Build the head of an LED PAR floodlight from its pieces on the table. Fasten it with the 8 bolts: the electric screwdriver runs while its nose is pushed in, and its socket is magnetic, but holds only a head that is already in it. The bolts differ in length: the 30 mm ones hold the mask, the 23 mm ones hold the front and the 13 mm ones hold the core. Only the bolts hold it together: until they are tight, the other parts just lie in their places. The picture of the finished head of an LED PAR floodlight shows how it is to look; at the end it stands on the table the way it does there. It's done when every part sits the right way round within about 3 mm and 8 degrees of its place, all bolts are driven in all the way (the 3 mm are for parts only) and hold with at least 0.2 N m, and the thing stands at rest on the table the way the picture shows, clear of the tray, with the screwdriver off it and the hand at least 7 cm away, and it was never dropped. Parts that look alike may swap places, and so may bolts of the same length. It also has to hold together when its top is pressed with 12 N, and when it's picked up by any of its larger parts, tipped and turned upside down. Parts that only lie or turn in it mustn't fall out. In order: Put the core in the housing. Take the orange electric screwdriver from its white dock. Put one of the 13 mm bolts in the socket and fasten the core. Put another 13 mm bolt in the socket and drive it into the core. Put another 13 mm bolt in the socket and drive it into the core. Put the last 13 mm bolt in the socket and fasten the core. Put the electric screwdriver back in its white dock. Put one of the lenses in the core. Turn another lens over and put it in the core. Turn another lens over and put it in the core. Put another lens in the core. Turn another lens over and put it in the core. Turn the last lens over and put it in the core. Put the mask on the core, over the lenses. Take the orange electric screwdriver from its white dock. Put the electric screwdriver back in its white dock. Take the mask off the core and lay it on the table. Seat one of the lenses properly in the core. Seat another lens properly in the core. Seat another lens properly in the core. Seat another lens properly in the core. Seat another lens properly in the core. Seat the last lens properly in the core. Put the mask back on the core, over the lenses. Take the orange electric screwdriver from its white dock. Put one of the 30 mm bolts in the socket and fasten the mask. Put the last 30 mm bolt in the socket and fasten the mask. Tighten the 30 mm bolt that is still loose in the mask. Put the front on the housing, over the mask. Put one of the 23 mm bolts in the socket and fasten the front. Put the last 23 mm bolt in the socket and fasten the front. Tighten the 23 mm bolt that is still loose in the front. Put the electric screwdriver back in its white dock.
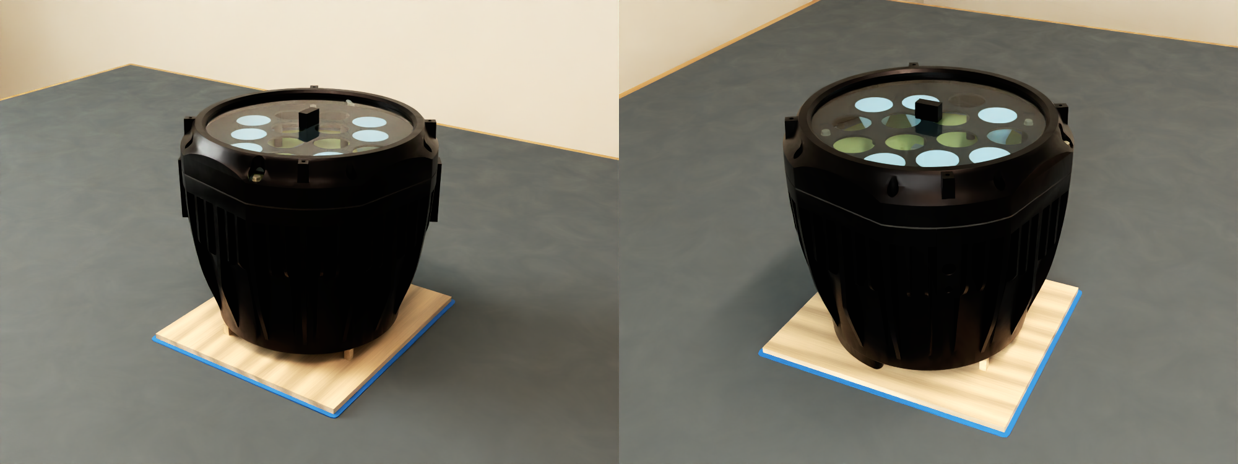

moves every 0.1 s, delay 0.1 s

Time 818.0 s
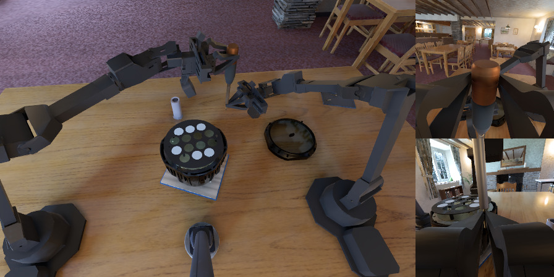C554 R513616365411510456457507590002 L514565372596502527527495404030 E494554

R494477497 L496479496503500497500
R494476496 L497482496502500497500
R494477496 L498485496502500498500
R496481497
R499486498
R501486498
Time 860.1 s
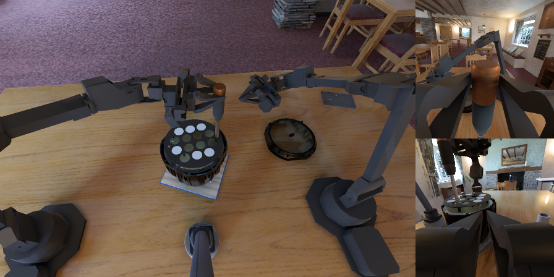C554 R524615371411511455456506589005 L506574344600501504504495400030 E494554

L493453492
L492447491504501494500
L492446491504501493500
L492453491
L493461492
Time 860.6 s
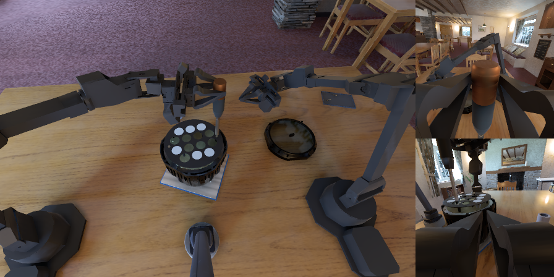C554 R524614371411511455456506589005 L506569343600501504504495400030 E494554

hold
hold
L493466493
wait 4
L493466493
L490464493
L486462494
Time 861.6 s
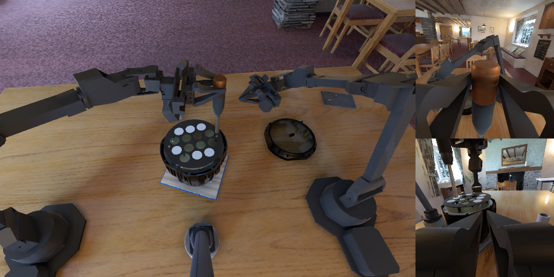C554 R524614371411511455456506589005 L506567343600501504504495400030 E494554

L479463493503500495500
L470467493502501496500
L456471491503501497500
L444475488503501497500
L438476484503501496500
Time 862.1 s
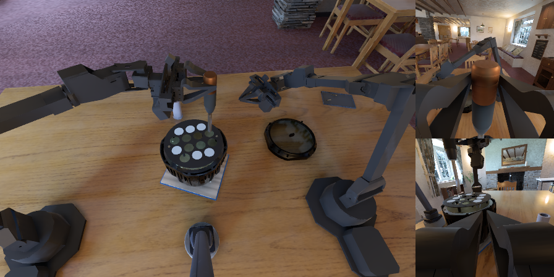C554 R524614371411511455456506589005 L497564341600501502502496400030 E494554

L437477480503502495500
L441482477503502495500
L446488475503502495500
L455494478
L465497483503501496500
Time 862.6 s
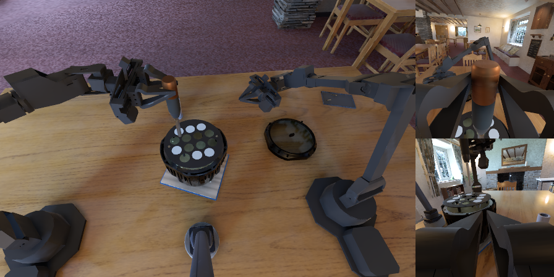C554 R524614371411511455456506589005 L478564335600500499499497400030 E494554

L477497489
L485496494
L492497499501499497500
L496499502500499498500
L497496503
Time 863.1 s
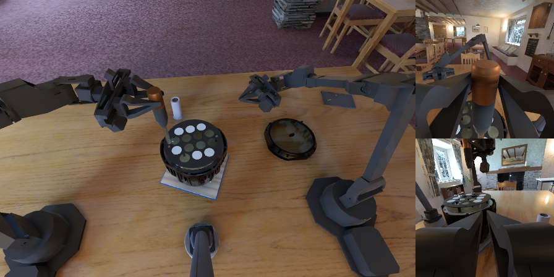C554 R524614371411511455456506589005 L471568333600500498498497400030 E494554

hold
hold
hold
L498492501
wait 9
L498492501
L498495501
L497498501
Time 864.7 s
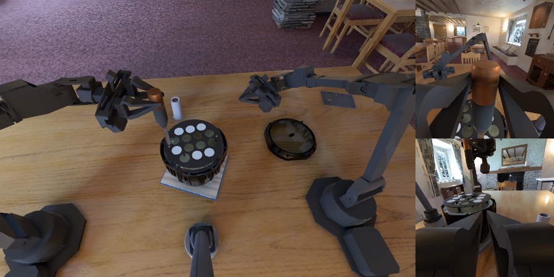C554 R524614371411511455456506589005 L471569333600501499499497400030 E494554

L497501502
L497501502
L497500502
L496499501
L496498501
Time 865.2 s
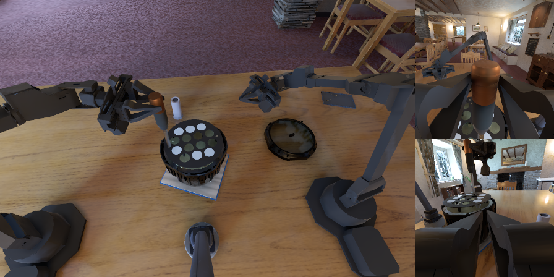C554 R524614371411511455456506589005 L471572334600501499499497400030 E494554

L497497501
hold
L498498500
hold
hold
hold
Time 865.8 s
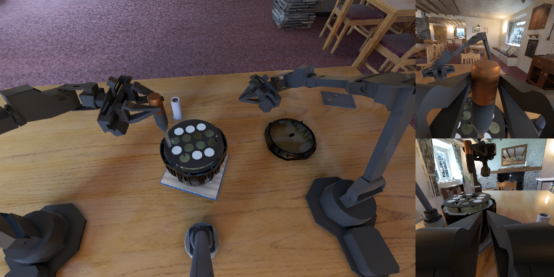C554 R524614371411511455456506589005 L470573334600499499499497400030 E494554

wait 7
L497496500
L495494498
L494492497
hold
L497492498
L501491499
L503491499
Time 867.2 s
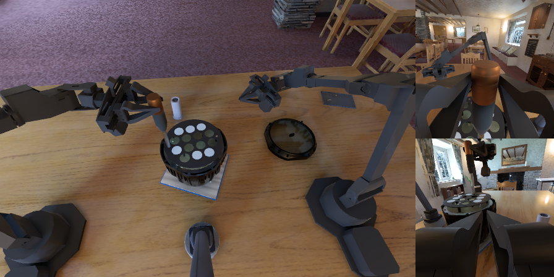C554 R524614371411511455456506589005 L470573334600499499499497400030 E494554

hold
L503490499
hold
hold
L502490498
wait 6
L502491498
L502497499501501499500
L503503500501501501500
L503509501500501502500
